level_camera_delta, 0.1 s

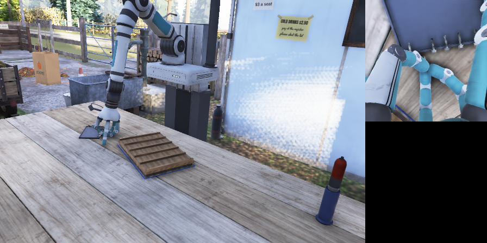R -350 529 1188, -19 98 -9, 86 21 47, 1, tips 0 -7 132, 103 -33 137, 6 8 133, -6 6 133, -101 -33 138. Base. Camera 1293, 2 34 94, 100 -5 0

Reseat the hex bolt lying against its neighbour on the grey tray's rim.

R509500501500500500499t500501500i500500499m498498498r502499498l499500499 B500500500
